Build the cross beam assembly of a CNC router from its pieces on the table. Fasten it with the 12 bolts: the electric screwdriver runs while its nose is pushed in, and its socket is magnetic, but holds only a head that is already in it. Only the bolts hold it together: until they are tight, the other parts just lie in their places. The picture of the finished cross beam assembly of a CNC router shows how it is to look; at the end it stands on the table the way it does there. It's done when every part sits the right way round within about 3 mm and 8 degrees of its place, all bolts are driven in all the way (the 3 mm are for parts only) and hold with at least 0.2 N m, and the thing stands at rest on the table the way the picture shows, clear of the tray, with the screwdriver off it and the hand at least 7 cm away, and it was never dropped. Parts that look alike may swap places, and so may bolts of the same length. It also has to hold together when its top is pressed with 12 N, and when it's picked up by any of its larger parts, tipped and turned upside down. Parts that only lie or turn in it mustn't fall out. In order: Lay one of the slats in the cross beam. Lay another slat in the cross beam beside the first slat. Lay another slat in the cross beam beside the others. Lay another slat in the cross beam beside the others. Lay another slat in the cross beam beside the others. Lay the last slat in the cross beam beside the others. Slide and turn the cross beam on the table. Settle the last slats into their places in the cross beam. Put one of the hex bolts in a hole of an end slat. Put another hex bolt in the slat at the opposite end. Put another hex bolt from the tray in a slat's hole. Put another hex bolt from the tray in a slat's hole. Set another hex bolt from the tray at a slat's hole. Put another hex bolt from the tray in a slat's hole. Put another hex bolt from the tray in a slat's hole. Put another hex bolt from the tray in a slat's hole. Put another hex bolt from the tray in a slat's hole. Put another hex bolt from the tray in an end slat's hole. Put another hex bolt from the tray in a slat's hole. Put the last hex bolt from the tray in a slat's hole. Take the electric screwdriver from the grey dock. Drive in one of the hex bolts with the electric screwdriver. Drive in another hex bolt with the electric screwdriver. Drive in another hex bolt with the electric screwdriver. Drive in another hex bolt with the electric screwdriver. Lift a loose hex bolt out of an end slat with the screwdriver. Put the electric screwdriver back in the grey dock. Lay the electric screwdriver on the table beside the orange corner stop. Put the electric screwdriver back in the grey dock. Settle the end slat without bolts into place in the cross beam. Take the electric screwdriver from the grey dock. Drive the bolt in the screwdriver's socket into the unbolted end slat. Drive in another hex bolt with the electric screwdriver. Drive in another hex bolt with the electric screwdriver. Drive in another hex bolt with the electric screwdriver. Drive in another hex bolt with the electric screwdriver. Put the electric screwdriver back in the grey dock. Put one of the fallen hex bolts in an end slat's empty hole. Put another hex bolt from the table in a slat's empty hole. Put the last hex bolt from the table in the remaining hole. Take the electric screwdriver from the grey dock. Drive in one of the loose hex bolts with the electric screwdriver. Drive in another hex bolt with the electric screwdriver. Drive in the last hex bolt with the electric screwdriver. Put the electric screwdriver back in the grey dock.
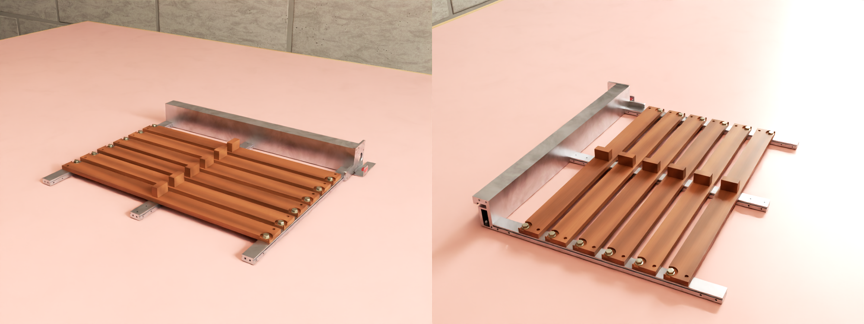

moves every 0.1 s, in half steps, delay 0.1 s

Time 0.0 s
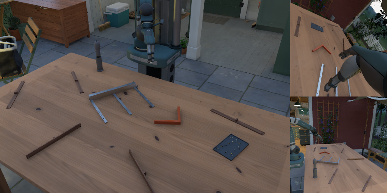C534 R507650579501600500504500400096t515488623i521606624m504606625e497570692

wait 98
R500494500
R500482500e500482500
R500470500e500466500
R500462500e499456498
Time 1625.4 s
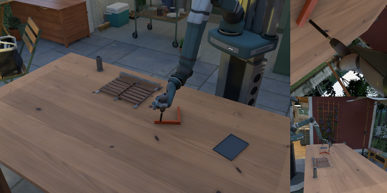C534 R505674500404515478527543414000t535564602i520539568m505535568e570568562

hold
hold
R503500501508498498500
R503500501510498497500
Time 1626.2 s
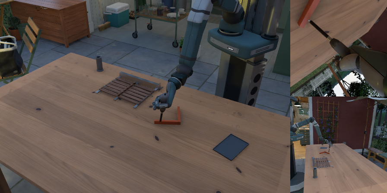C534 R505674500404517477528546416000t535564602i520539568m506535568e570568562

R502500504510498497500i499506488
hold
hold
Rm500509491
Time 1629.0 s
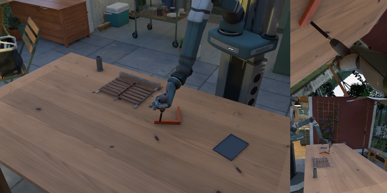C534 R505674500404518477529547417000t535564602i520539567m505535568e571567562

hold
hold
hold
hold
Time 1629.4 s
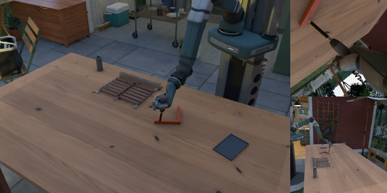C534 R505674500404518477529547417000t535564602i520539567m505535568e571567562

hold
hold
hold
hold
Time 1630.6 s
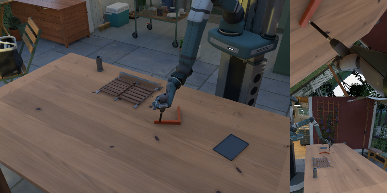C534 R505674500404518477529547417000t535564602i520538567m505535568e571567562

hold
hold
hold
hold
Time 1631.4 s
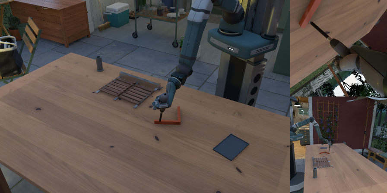C534 R505674500404518477529547417000t535564602i520538567m505535568e571567562

hold
hold
hold
hold
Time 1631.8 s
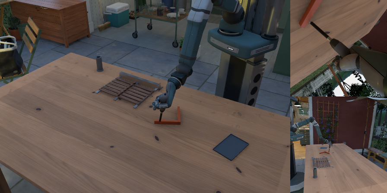C534 R505674500404518477529547417000t535564602i520538567m505536568e571567562

Rm500509491
hold
hold
hold
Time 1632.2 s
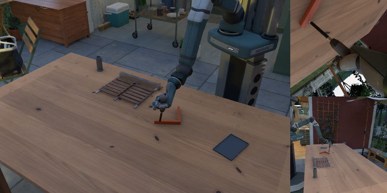C534 R505674500404518477529548417000t535564602i520538567m506535568e571567562

hold
hold
Rm500510492
hold
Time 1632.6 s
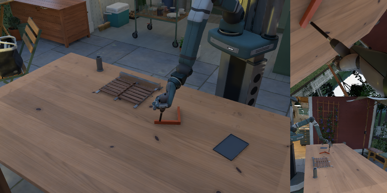C534 R505674500404518477529548417000t535564602i520538567m506535568e571567562

Ri500506487
hold
R504500503508498498500
R504500503510498497500
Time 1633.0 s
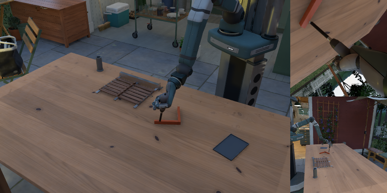C534 R505674500404518477529548417000t535564602i520538567m506535568e571567562

R502500504512496498500
R501500502512496498500
R504502503512496496500i499506487
R504500503513496495500
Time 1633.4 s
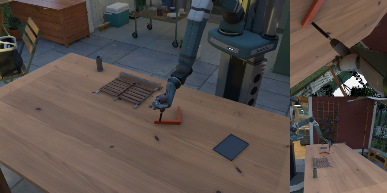C534 R505674500405519477530550419000t535564602i520538567m506535568e571566562

hold
R503500505
hold
R500500500506498499500
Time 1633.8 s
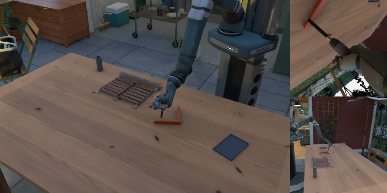C534 R505675500405522477531553421000t535564603i520538567m505536569e571566563

hold
Ri500507488
R502498499
hold
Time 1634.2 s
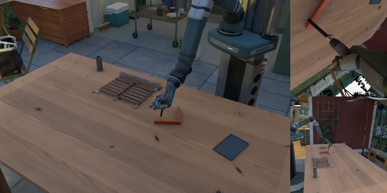C534 R505675500405522477532555423000t535564603i520538567m505536569e571565563

R502498499
hold
Ri500507489
hold
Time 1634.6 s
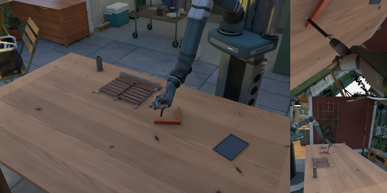C534 R505675500405522477532555423000t535564603i520538567m505536569e571565563

Rm500509491
hold
hold
hold
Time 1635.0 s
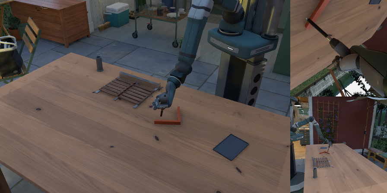C534 R505675500405522477532555423000t535564603i520538567m505536569e571565563

hold
hold
Rm500509490
hold
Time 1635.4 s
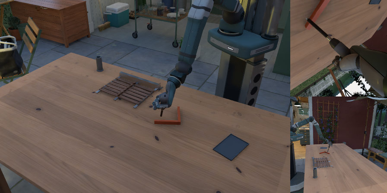C534 R505675500405522477532555423000t535564603i520538567m505536569e571565563

Ri500507490
hold
hold
hold
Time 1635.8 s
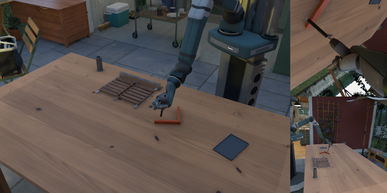C534 R505675500405522477532555423000t535564603i520538567m505536569e571565563

Ri501507490
hold
hold
Rm501509490
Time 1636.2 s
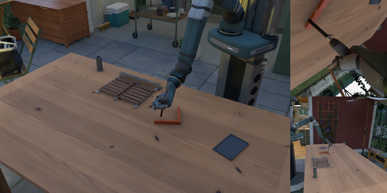C534 R505675500405522477532555423000t535564603i520538567m505536569e571565563

hold
hold
Ri500507490
hold
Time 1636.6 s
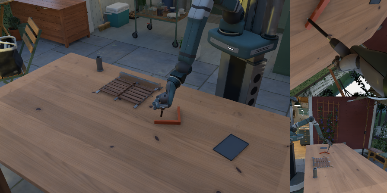C534 R505675500405522477532555423000t535564603i520538567m506536569e571565563

Rm500509490
hold
hold
hold
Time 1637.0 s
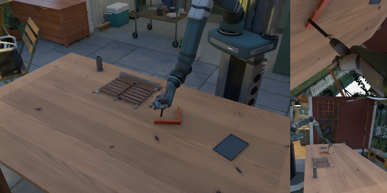C534 R505675500405522477532555423000t535564603i520538567m506536569e571565563

hold
hold
hold
hold
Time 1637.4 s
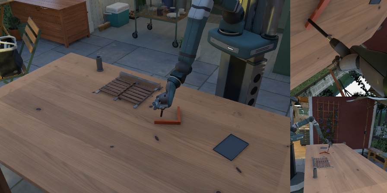C534 R505675500405522477532555423000t535564603i520538567m506536569e571565563

Rm499509490
hold
hold
Rm500509490
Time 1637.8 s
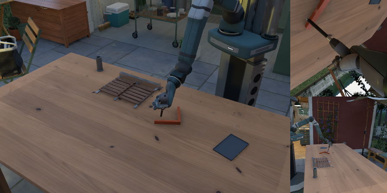C534 R505675500405522477532555423000t535564603i520538567m505536569e571565563

hold
hold
hold
hold
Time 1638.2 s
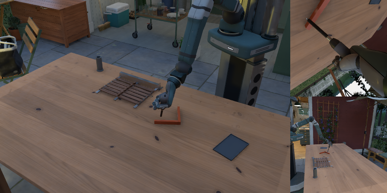C534 R505675500405522477532555423000t535564603i520538567m505536569e571565563

Rm501509490
hold
hold
hold
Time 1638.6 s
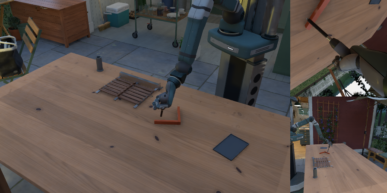C534 R505675500405522477532555423000t535564603i520538567m506536569e571565563

hold
hold
hold
hold
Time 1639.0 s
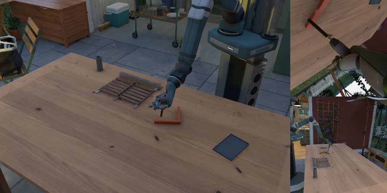C534 R505675500405522477532555423000t535564603i520538567m506536569e571565563

Rm500509490
hold
hold
hold
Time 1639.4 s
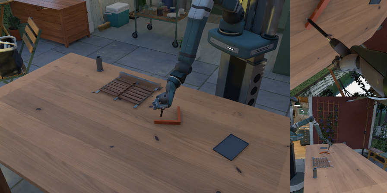C534 R505675500405522477532555423000t535564603i520538567m506536569e571565563

hold
hold
hold
hold
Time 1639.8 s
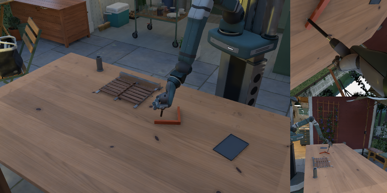C534 R505675500405522477532555423000t535564603i520538567m506536569e571565563

Ri500508491
hold
hold
Ri500507490
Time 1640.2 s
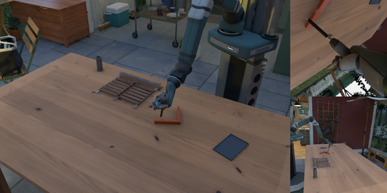C534 R505675500405522477532555423000t535564602i520538568m506536569e571565563

hold
hold
hold
R500494509495504498500
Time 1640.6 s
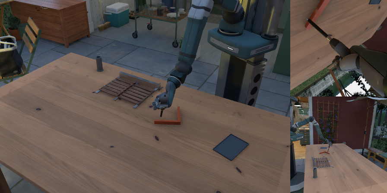C534 R505675500405522477532555423000t535564602i520538568m506536569e571565563

R501486531482510501500
R501480552471516502500
R499482562467518502500
R499486562465516503500
